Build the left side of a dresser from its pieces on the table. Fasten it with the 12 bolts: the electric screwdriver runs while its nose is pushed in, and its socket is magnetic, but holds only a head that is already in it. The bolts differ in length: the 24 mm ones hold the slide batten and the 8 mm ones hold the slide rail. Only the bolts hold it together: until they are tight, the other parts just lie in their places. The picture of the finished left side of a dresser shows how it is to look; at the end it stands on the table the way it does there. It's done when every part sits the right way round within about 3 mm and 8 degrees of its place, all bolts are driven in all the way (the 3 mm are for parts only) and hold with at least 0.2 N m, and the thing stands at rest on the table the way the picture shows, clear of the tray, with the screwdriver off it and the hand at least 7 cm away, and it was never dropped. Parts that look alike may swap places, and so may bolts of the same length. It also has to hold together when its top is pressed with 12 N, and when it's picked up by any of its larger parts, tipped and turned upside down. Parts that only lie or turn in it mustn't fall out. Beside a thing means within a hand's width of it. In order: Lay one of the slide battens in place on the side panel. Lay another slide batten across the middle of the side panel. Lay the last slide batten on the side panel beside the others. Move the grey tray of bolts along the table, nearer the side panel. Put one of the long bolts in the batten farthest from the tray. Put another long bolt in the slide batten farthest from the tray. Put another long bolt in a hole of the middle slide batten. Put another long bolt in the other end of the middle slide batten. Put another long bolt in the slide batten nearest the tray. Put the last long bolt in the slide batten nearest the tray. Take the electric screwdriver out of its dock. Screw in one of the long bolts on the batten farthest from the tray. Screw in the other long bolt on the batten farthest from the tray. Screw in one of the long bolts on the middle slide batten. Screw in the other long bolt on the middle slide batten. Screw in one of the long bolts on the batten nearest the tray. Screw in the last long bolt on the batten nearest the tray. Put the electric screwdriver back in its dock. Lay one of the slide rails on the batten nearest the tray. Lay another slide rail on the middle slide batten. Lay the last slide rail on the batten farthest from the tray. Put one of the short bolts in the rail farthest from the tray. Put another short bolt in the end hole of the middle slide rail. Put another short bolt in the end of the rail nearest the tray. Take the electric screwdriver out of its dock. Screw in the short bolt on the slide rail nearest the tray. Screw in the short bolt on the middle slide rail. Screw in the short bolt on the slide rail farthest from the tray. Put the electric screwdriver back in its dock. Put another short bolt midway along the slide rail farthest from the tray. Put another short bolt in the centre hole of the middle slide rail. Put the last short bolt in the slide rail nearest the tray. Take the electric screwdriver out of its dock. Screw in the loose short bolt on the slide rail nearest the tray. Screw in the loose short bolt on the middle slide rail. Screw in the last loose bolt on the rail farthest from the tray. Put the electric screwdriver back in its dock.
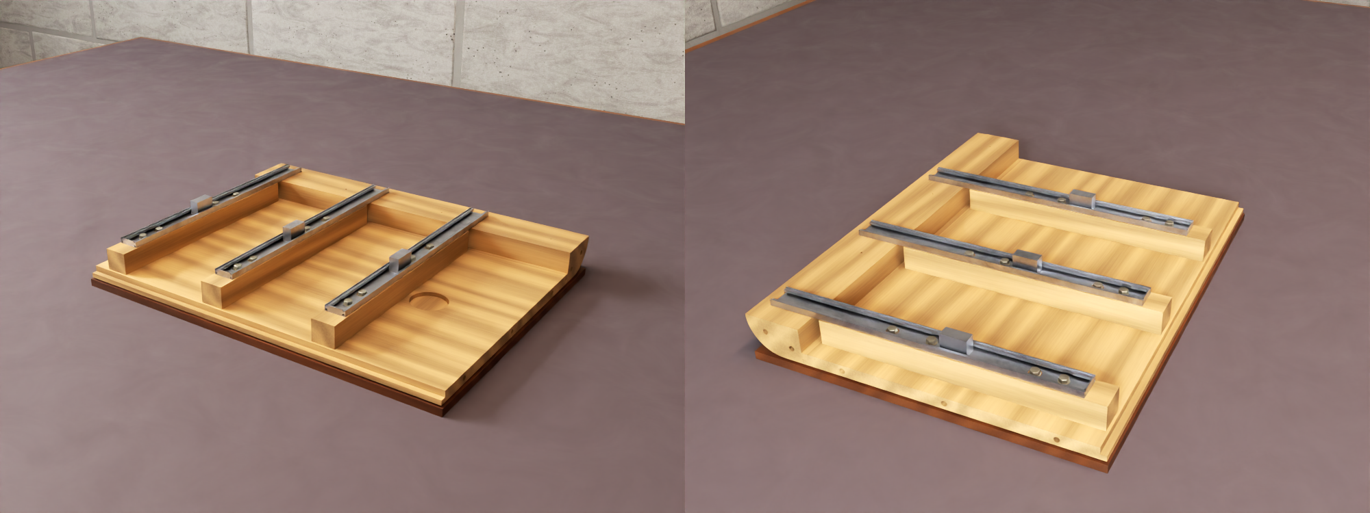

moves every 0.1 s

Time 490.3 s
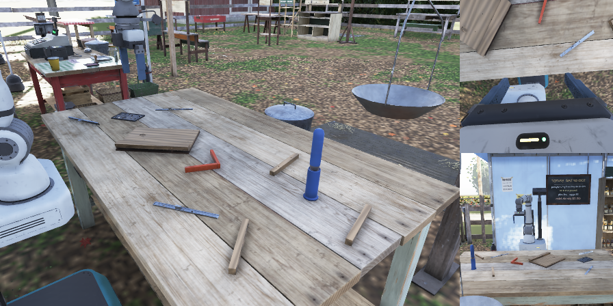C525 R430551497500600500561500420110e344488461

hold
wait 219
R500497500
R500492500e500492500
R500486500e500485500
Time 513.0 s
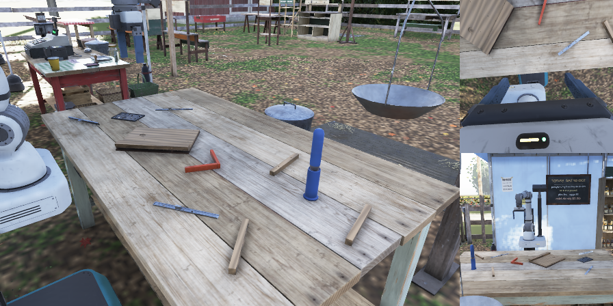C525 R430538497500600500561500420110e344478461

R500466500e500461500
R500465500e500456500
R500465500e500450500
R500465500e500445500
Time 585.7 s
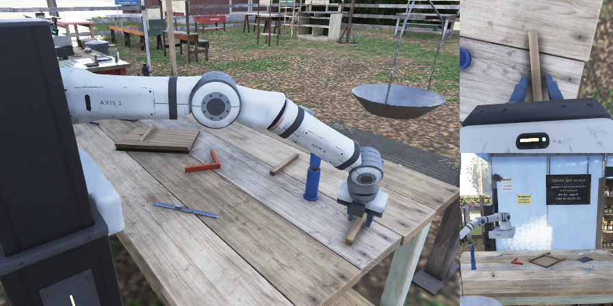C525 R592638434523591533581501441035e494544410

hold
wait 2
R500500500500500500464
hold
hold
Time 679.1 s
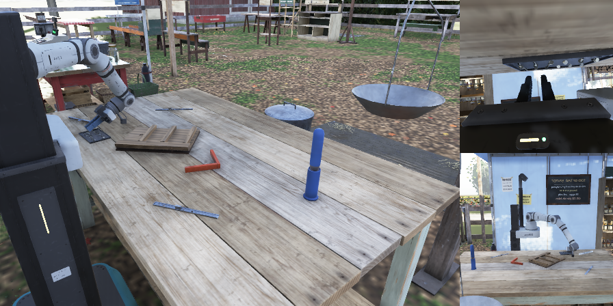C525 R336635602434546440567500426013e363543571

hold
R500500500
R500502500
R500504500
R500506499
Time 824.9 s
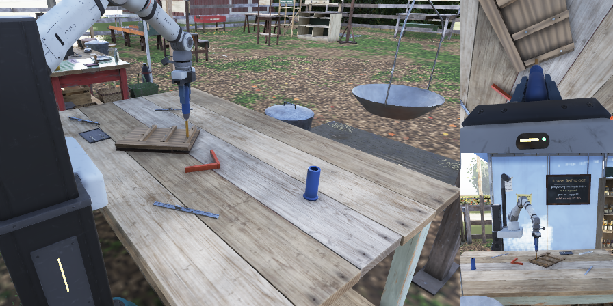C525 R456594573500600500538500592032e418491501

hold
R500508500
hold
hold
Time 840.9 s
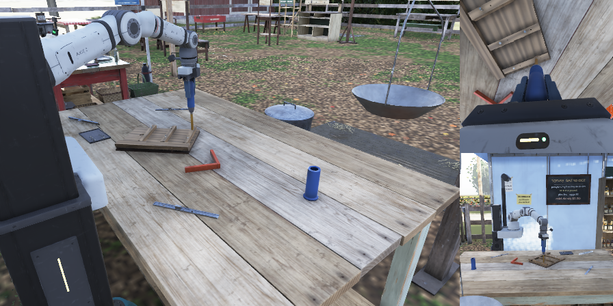C525 R459595596500600500538500592031e420518514

R500509500
hold
R500509500
hold
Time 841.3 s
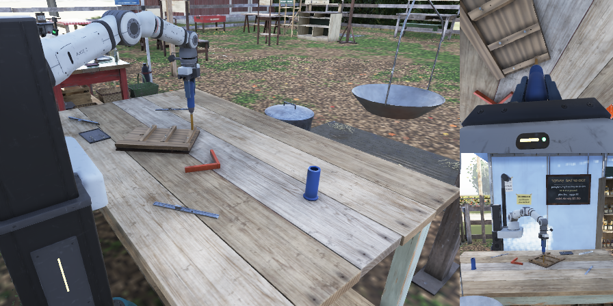C525 R459595596500600500538500592031e420518514

R500509500
hold
R500509500
hold
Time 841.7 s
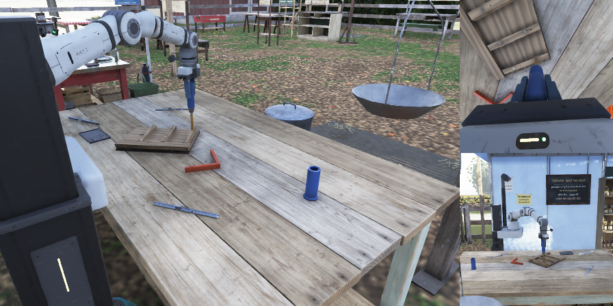C525 R459595596500600500538500592031e420518514

hold
hold
hold
hold
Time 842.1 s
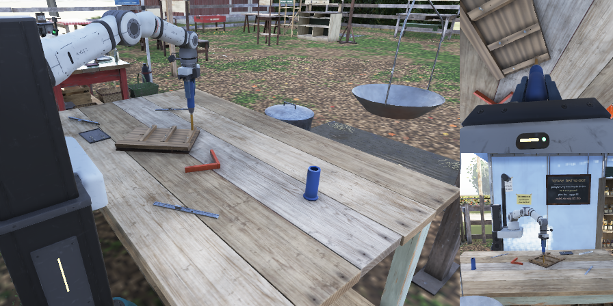C525 R459595596500600500538500592031e420518514

hold
hold
hold
R500506500
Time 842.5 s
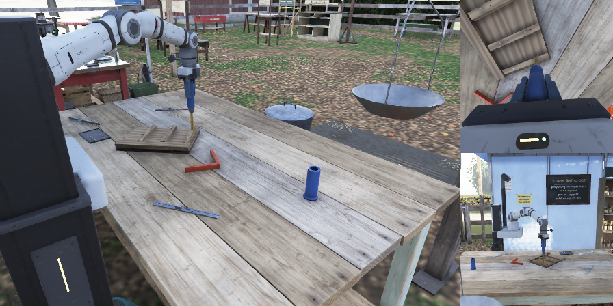C525 R459595596500600500538500592031e420518514

R500503500
R500500500
R500499500
R500500500
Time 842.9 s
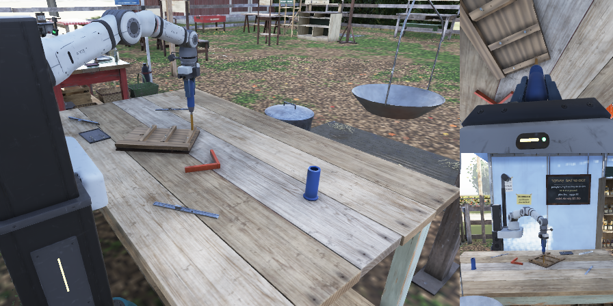C525 R459594596500600500538500592031e420518514

hold
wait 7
R500501500
R500494500
R500484500
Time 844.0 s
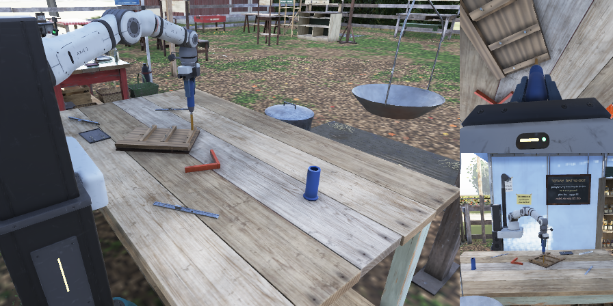C525 R459594596499600500538500592031e420518514

R500476500
R500475500
R498483501
R493490502
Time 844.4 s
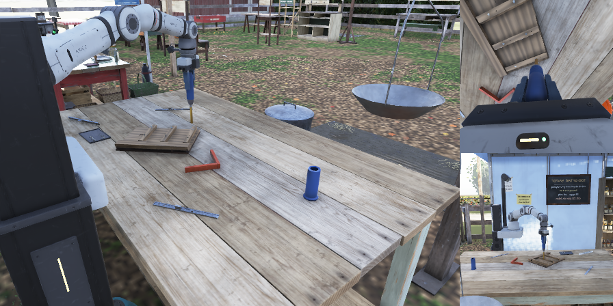C525 R459586597499600500538500592031e420515513

R483494502
R475493503
R466494505
R459497506
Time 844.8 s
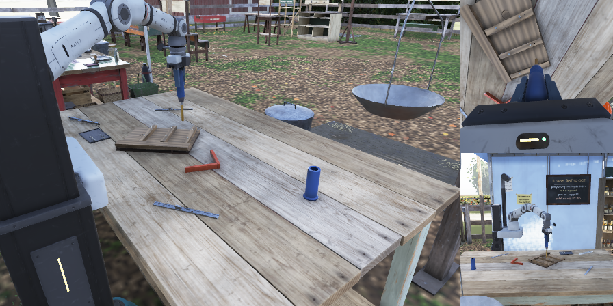C525 R446584598500600500538500592031e414508513

R460501506
R466505505
R477505503
R486504502500500500500
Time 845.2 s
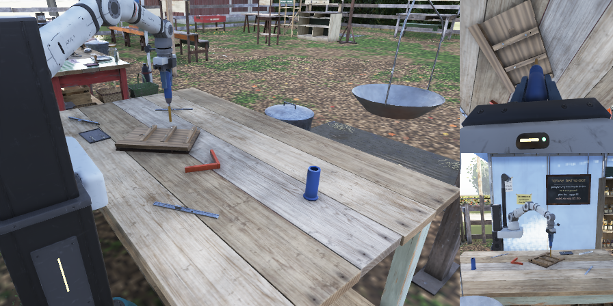C525 R434586600500600500538500592031e407505514

R493501501
hold
hold
hold
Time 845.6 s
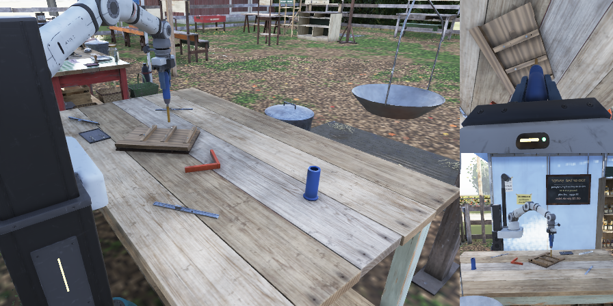C525 R432586601500600500538500592031e406504515

hold
hold
hold
hold
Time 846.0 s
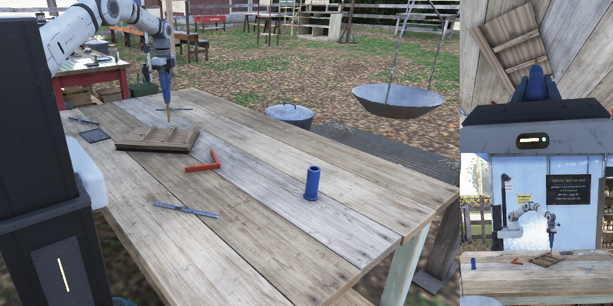C525 R432586601500600500538500592031e406505515

hold
hold
hold
hold
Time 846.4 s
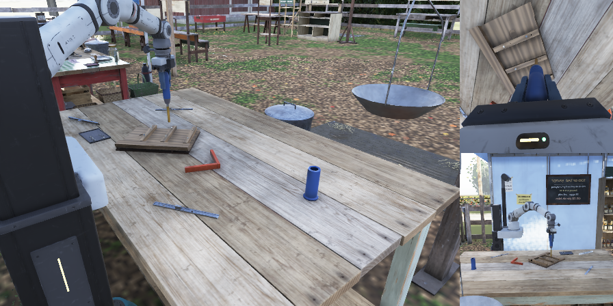C525 R432586601500600500538500592031e406505515

hold
hold
hold
hold
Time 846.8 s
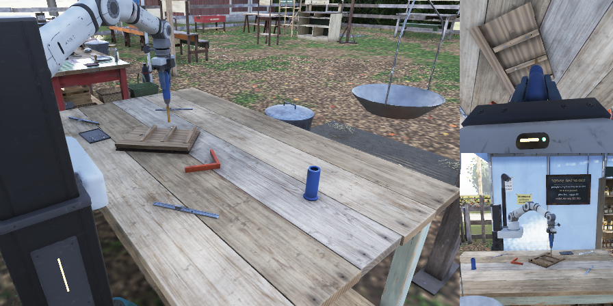C525 R432586601500600500538500592031e406505515

hold
hold
hold
hold
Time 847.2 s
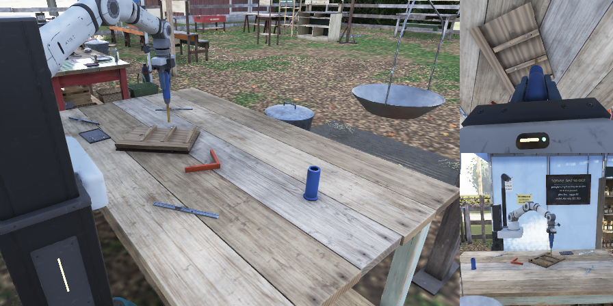C525 R432586601500600500538500592031e406505515

hold
hold
R500500499
R501502498
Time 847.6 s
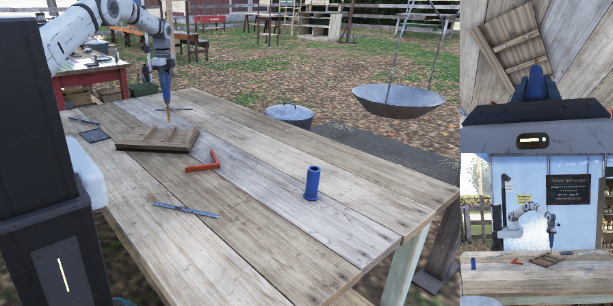C525 R432586601500600500538500592031e406504515

R504504496
R506507495
R506507495
R504505496
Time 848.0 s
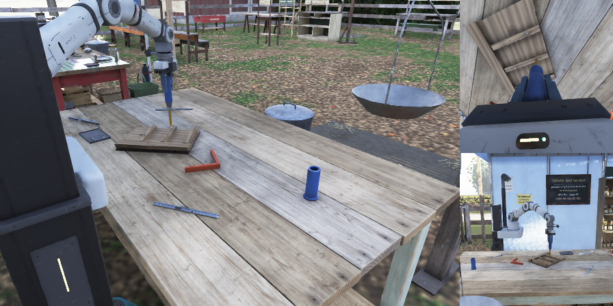C525 R434590599500600500538500592031e407504514

R502504498
R501503499
R500503499
R500502500
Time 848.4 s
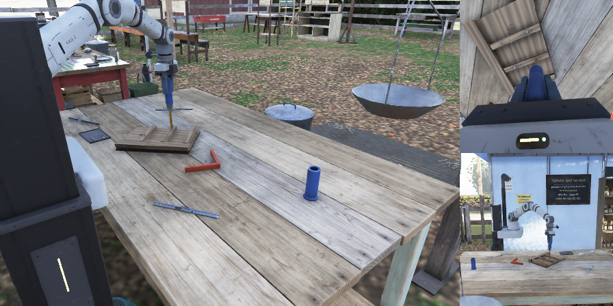C525 R435592598500600500538500592031e407505514

R499502500
R499503500
R499504501
R500506501
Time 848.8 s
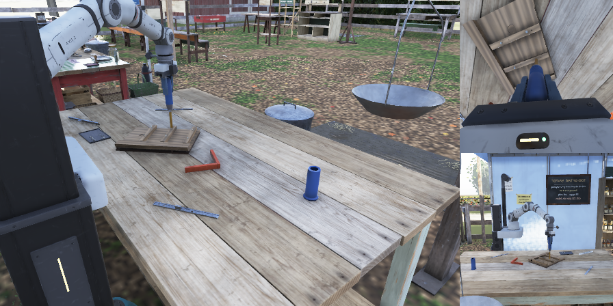C525 R435593599500600500538500592031e407505514

R500509501
R500509500
R500509500
R500509500
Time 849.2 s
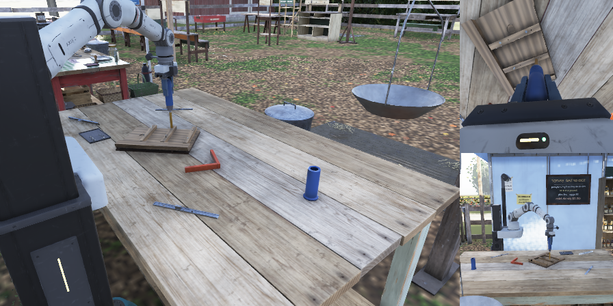C525 R435593599500600500538500592031e407506515

hold
hold
R499510500
hold
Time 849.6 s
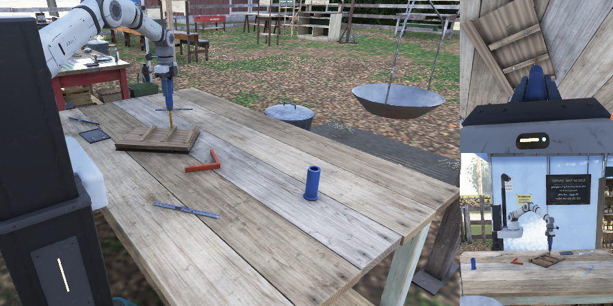C525 R435594599500600500538500592031e407506515

hold
hold
hold
hold
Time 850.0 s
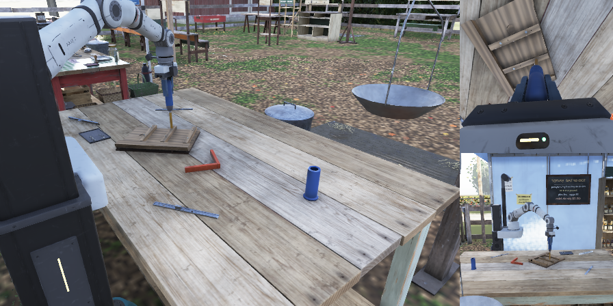C525 R435594599500600500538500592031e407506515

R500509500
hold
hold
hold
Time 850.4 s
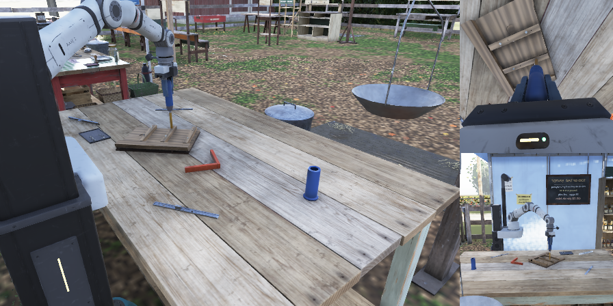C525 R435594599500600500538500592031e407507515

R500509500
hold
hold
hold
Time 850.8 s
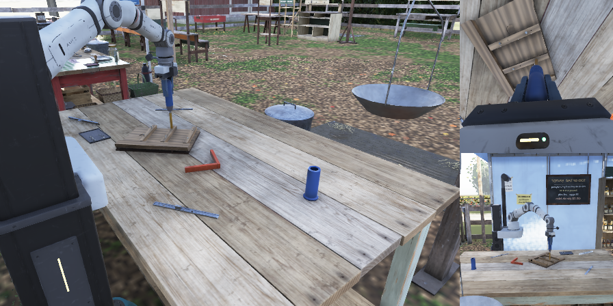C525 R435594599500600500538500592031e407507515

R500509500
hold
hold
R500509499
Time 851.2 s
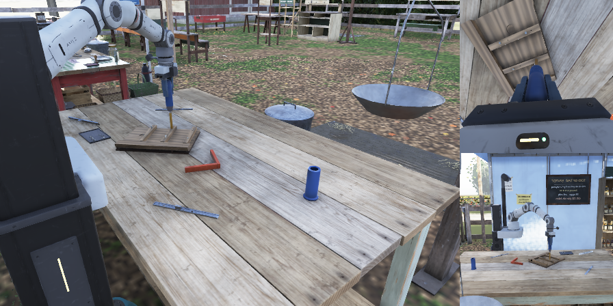C525 R435594599500600500538500592031e407507515

hold
R500509500
hold
R500509500
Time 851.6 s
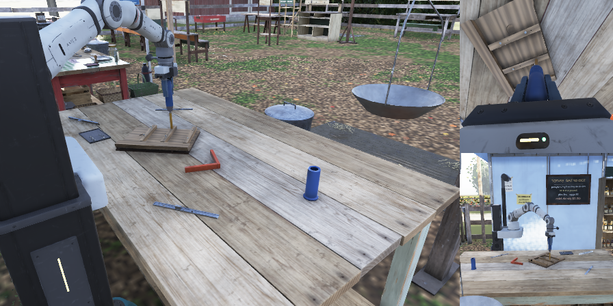C525 R435594599500600500538500592031e408507515

hold
hold
R500509500
hold
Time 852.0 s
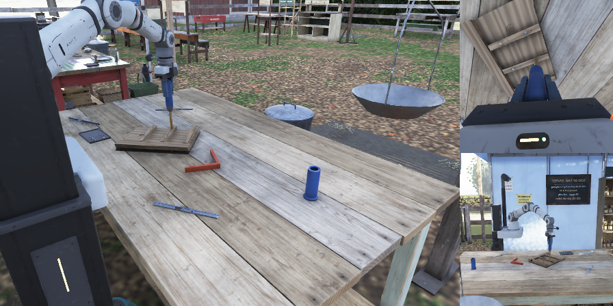C525 R435595599500600500538500592031e408507515

R500509500
hold
R500509500
hold
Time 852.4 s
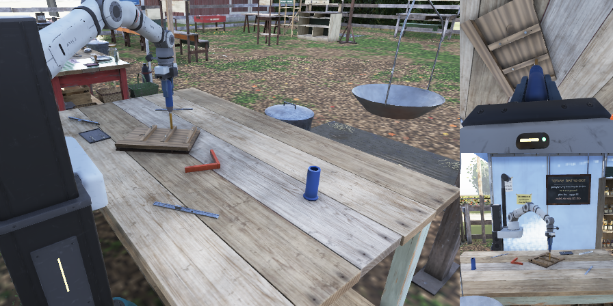C525 R435595599500600500538500592031e408507515

hold
R500509500
hold
R500509500
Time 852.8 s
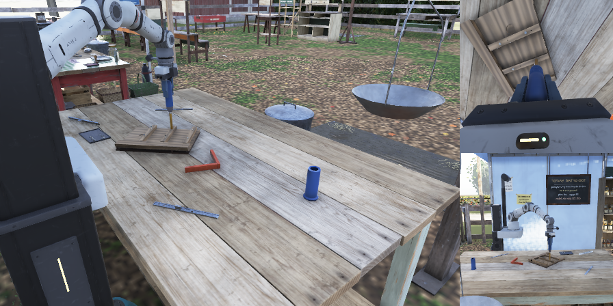C525 R435595599500600500538500592031e408507515

hold
hold
R500509500
hold
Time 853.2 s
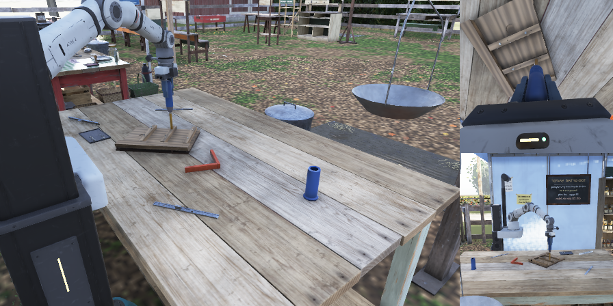C525 R435595599500600500538500592031e408507515

hold
hold
hold
hold
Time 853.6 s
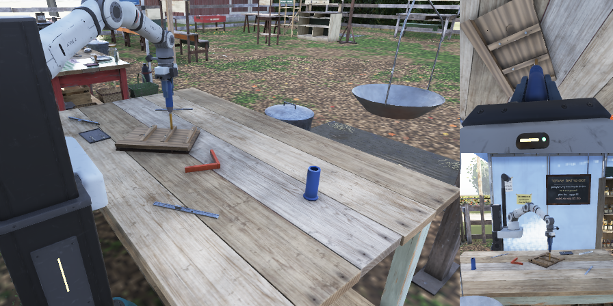C525 R435595599500600500538500592031e408507515

R500507499
R500504499
R500502500
R500499500
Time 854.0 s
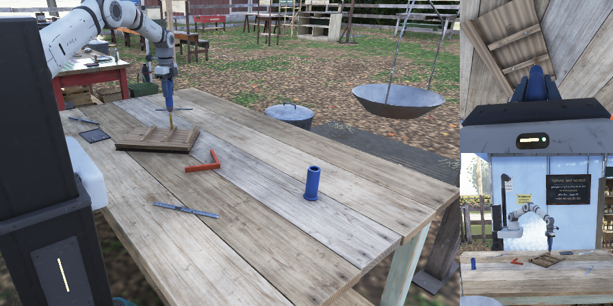C525 R435595599500600500538500592031e408507515

R500499500
hold
hold
hold
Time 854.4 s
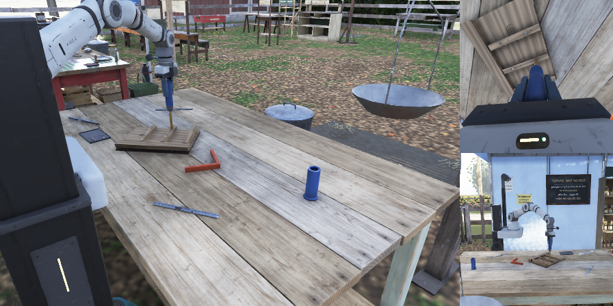C525 R435594599500600500538500592031e407506515

hold
hold
hold
hold
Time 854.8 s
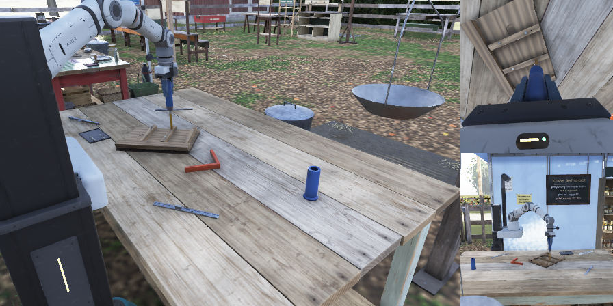C525 R435594599500600500538500592031e407506515

hold
hold
hold
hold
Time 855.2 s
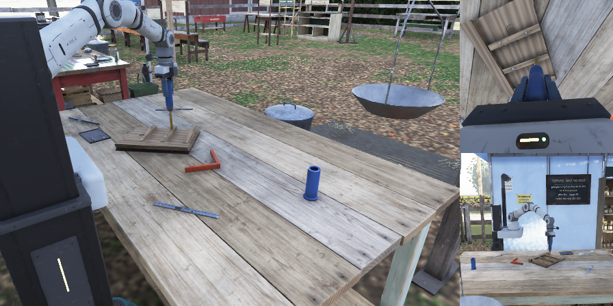C525 R435594599500600500538500592031e407506515

hold
hold
hold
hold
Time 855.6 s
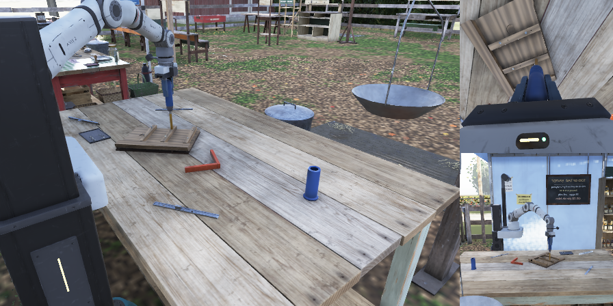C525 R435594599500600500538500592031e407506515

hold
hold
hold
hold
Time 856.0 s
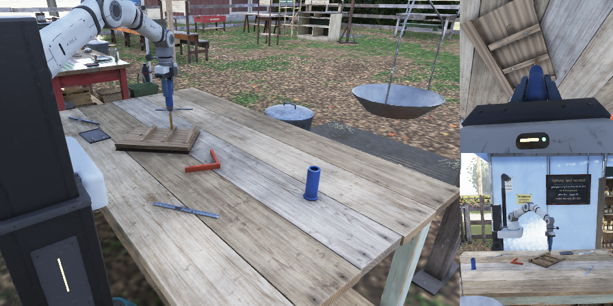C525 R435594599500600500538500592031e407506515

hold
hold
hold
hold
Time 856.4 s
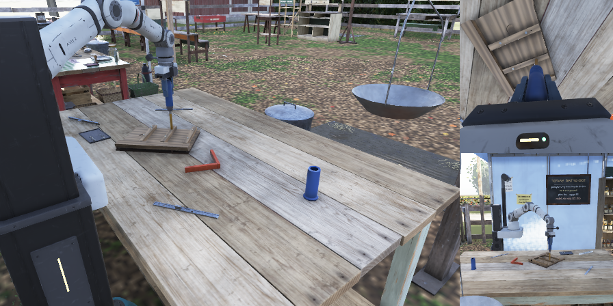C525 R435594599500600500538500592031e407506515

hold
hold
hold
hold
